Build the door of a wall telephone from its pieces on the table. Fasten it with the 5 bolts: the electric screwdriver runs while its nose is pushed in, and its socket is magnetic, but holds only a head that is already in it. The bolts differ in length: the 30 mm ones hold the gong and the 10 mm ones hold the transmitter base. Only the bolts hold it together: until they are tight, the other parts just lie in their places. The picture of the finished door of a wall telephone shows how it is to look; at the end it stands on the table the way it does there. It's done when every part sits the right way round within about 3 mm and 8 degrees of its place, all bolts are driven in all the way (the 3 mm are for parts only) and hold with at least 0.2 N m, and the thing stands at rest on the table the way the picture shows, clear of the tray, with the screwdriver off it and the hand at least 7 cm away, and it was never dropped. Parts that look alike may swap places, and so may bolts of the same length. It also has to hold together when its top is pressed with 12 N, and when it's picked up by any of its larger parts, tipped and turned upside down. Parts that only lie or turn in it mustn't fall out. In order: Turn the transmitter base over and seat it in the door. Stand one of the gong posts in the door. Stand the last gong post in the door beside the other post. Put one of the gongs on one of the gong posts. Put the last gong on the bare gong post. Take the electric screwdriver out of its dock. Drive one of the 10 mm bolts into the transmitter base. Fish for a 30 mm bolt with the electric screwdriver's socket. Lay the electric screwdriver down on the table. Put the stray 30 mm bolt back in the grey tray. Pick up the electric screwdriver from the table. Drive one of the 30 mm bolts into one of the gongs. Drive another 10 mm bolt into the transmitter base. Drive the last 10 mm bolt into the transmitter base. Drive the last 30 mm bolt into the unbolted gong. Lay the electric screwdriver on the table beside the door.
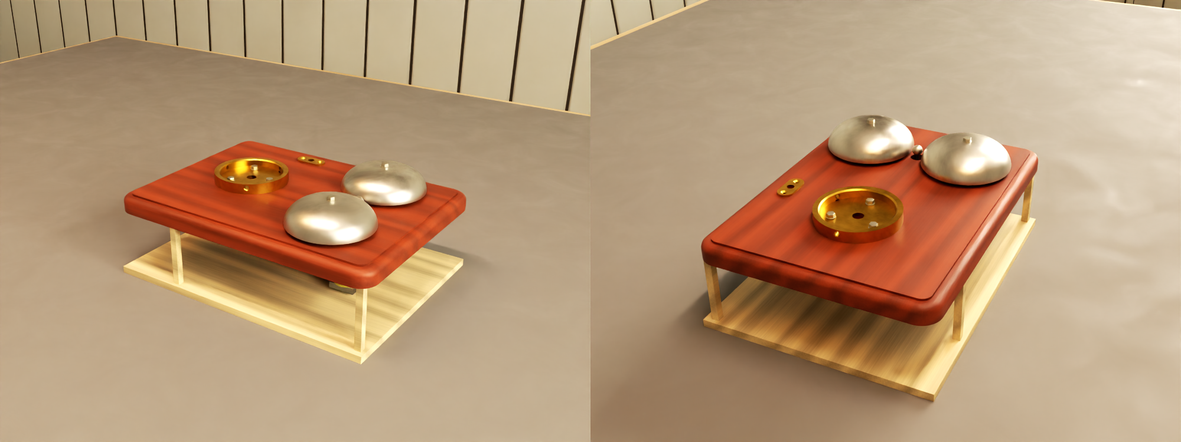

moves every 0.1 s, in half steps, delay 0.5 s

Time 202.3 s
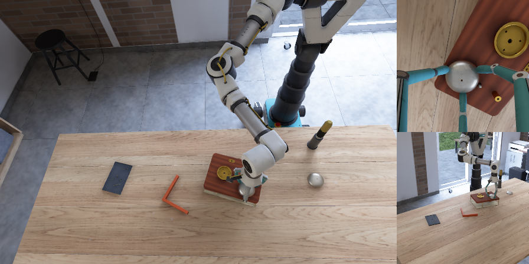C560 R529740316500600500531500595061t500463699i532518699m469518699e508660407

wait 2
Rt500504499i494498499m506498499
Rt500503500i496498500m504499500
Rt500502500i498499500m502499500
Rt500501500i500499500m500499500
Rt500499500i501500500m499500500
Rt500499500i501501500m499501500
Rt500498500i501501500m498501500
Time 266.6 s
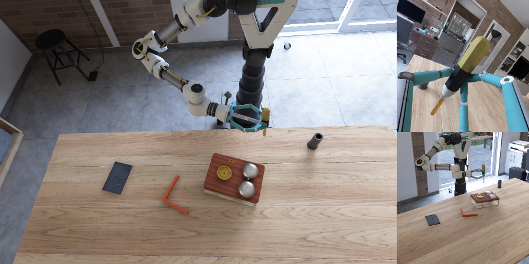C560 R548702371593503463463501407018t500473699i505508695m493507696e422681464

B503434500
B503437501
B503441501
B503446500
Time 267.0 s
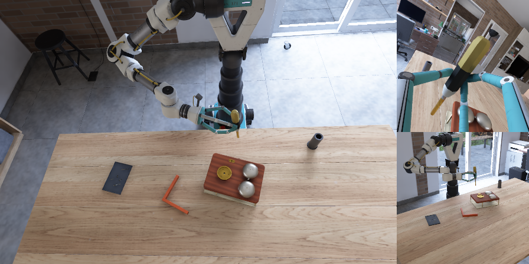C560 R516702370593503463463501407018t500473699i505508695m493507696e392681463

B502451500
B502456500
B502461500
B501466500
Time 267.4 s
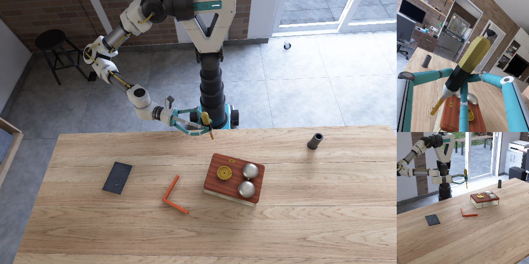C560 R487702369593503463463501407018t500473699i505508695m493507696e364681463

B501472500
B501478500
B501485500
Rt500539485 B500493500
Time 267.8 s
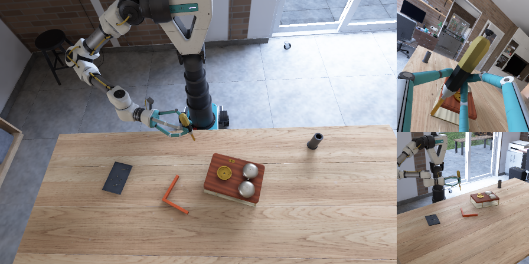C560 R468702369593503464463501407018t500473699i505508695m493507696e343680461

hold
hold
hold
hold
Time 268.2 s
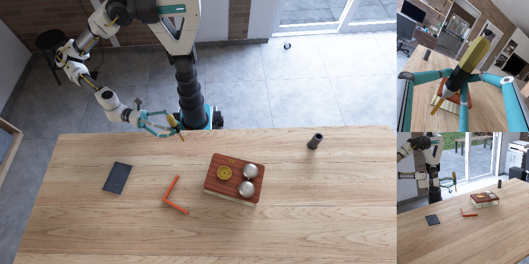C560 R457702369593503463463501407018t500473699i505508695m493507696e330680461

hold
hold
hold
hold
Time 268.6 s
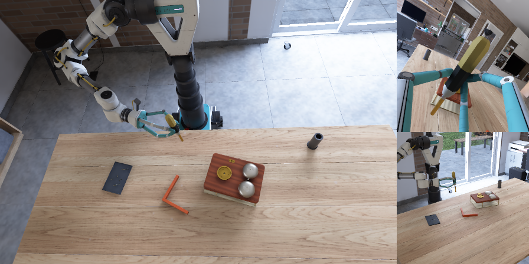C560 R457702369593503464464501407018t500473699i505508695m493507696e329680460

hold
hold
hold
hold
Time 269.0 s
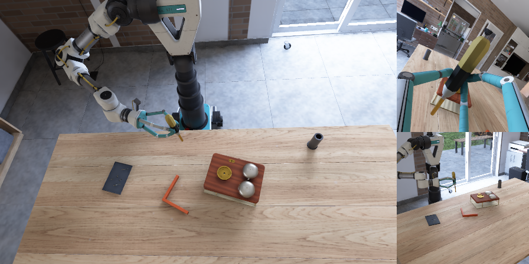C560 R455702368593503463463501407018t500473699i505508695m493507696e329681462

hold
B500500500
hold
hold
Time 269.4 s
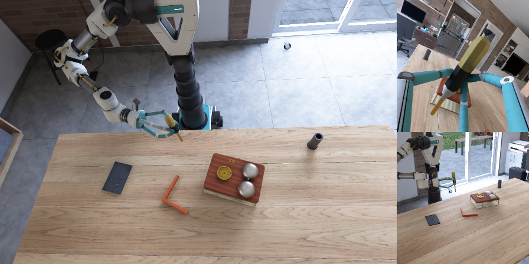C560 R456702368593503463463501407018t500473699i505508695m493507696e329681461

R508496502
hold
hold
hold
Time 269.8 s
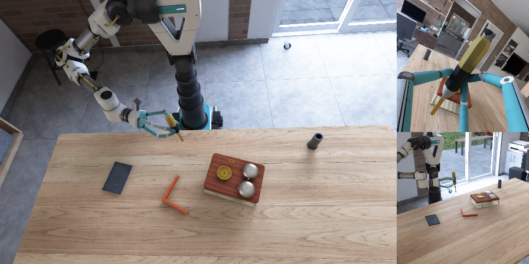C560 R456702368593503464463501407018t500473699i505508695m493507696e329681462

R497496503499500502500
R488500503498498505500i494474492
R472502505495496515500
R457506507494494523500
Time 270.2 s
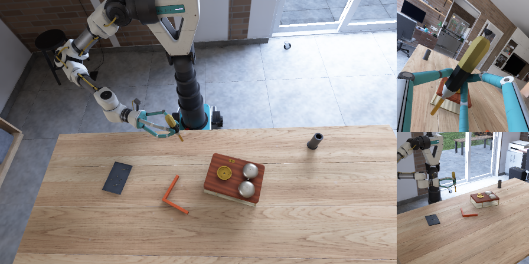C560 R456702368593503463463501407018t500473699i505508695m493507696e329681461

R437510508490490535500
R420514512488486545500
R405518511485482552500
R397520514484478559500m510476491
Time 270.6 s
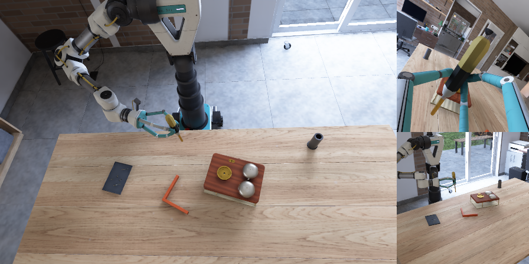C560 R455702369593504464464500407018t500473699i505508695m493507696e329680461

R392522514484476559500
R392522514486472560500
R393522513486470560500
R393522513487468558500
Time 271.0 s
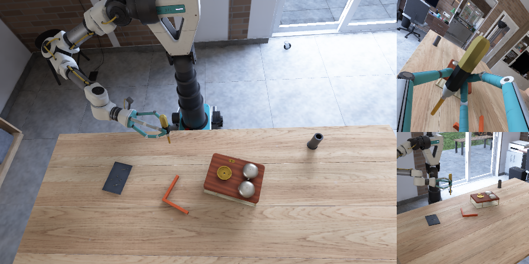C560 R444706370593521469470488405018t500473699i505507695m493507696e323668461

R393524513489466557500
R393524513490464555500
R393526513492460556500
R393526513493458554500
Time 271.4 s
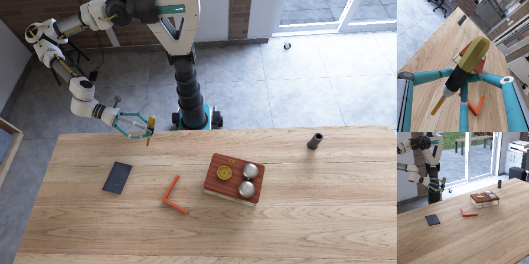C560 R425712373585548478490473404018t500473699i505507695m493507696e317650462

R395528513496456553500
R395528513499456550500
R398528512502454549500
R400528511504454548500m509476492
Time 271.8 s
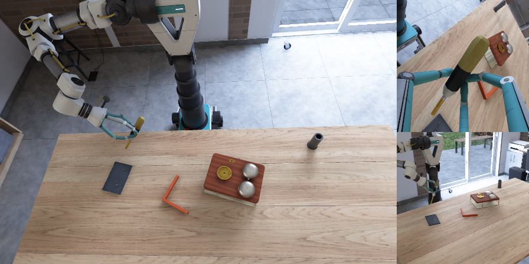C560 R406718376569572489518469407018t500473699i505507695m493507696e316643462

R411526512504458544500
R423524511505462537500
R440518510504470530500
R456512509505478522500
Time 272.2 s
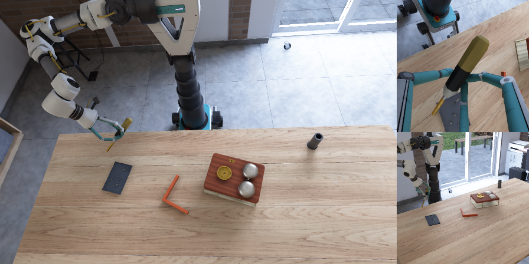C560 R387724378546589502548476416018t500473699i505507695m494507696e316645460

R473506505504486515500
hold
hold
hold
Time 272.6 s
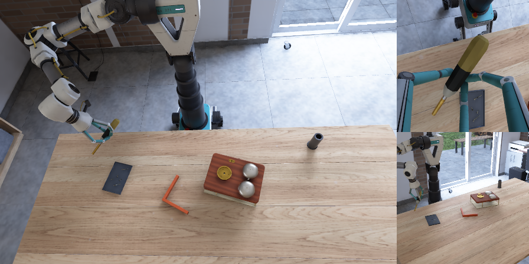C560 R370729380523597512570492429018t500473699i505507695m494507696e318651456

hold
hold
hold
hold
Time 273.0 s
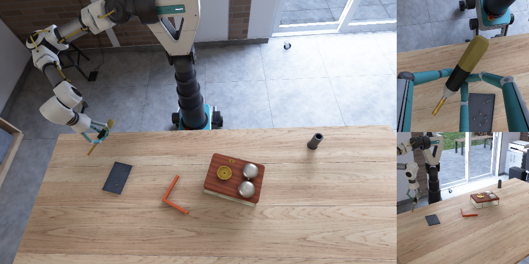C560 R365731381514598515576499435018t500473699i505507695m494507696e319654454

hold
Rm508476492
hold
hold
hold
Ri494475493
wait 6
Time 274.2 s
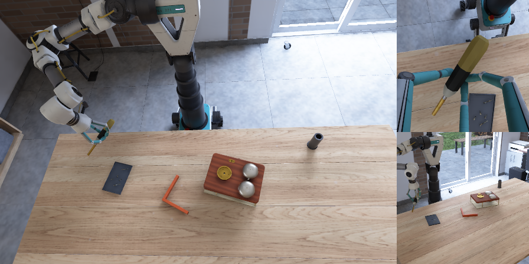C560 R365731381514598516576499435018t500473699i505507695m494507696e319654454

Rt500540484
hold
Ri493475492
hold
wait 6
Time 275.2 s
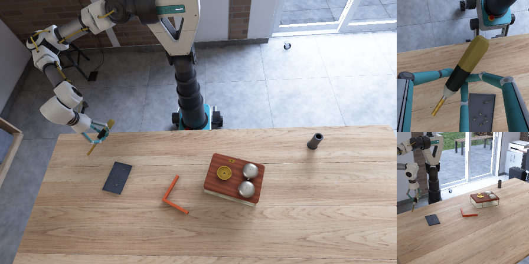C560 R365731381514598516576499435018t500473699i505507696m494507696e319654454

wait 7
R502496501
R502496495499504502500
R503498488498512504500
R505500480498522504500
R507502470499532506500
R509506456498544508500
R511510443498552510500e518534466
R512512435497560512500
R513512433497566512500
R514510432497568512500
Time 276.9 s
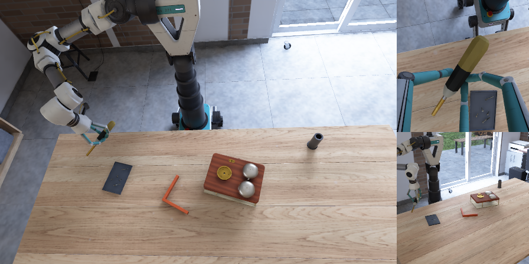C560 R365731380514598514573500431018t500473699i505507696m494507696e319655453

R515512430498570510500
R513512429496570509500
R513512429496570509500
R512512431494570508500
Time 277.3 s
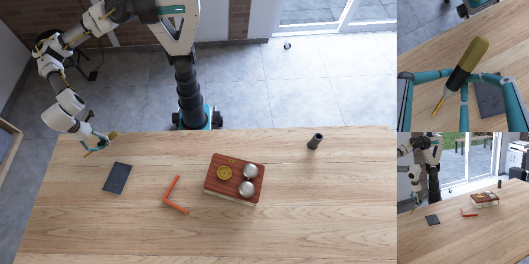C560 R366734370512599509548503412018t500473699i505507696m494507696e322661448

R514512432495570506500
R515512430494570504500
R515512430492568503500
R512512431492568503500
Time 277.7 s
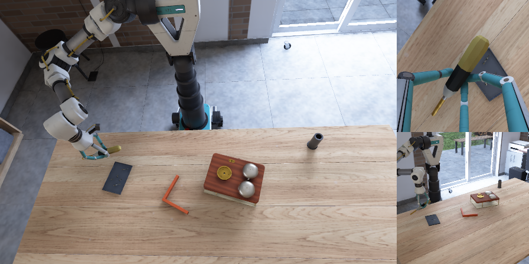C560 R367736358509600504510503401018t500473699i505507696m494507696e327668441

R512510431493568501500
R512510431493570501500m507476492
R513512429492570498500
R512512431492570498500
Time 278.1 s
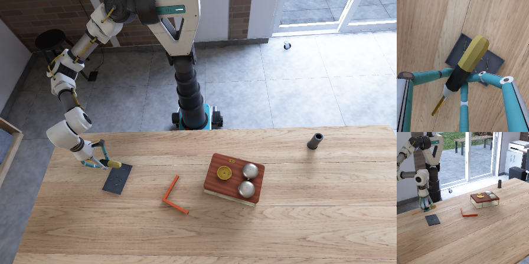C560 R369739348507600499476501403018t500473699i505507696m494507696e333674434

R512512431490570498500
R512512431490568498500
R514512432489568495500
R513512433489566495500
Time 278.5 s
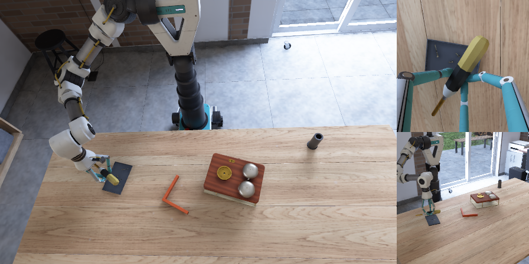C560 R371742334504600493437497423018t500473699i505507696m494507696e340680427

R513510438490562493500
R512508446492554494500e543508469
R510504454492546494500
R506502468493534497500
